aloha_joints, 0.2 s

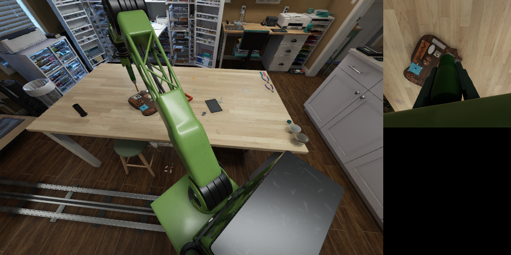R joints 7 47 72 1 61 -65, 1013 -115 190, 1 1 -100, 84 -54 0, 37. Torso joints 555. Base. Camera -2 145 710, 48 -41 -78, -65 -76 0
[0.122, 0.815, 1.264, 0.012, 1.057, -1.128, 0.36, 0.555, 0.000, 0.000, 0.000]

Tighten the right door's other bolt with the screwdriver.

[0.122, 0.813, 1.263, 0.013, 1.058, -1.129, 0.28, 0.555, 0.000, 0.000, 0.000]
